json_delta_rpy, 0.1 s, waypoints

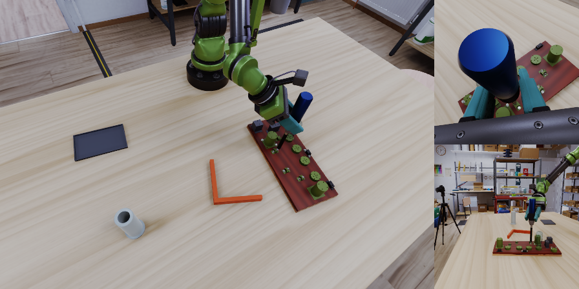R 423 13 156, 46 60 -65, 79 -61 -1, 37. Camera 622 -380 588, -45 34 -83, 52 85 7

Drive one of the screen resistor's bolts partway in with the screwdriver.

{"arm": {"position": {"x": -1.7, "y": 1.0, "z": -6.0}, "rotation": {"roll": -0.1, "pitch": -0.6, "yaw": -0.4}, "grip": 0.01}}
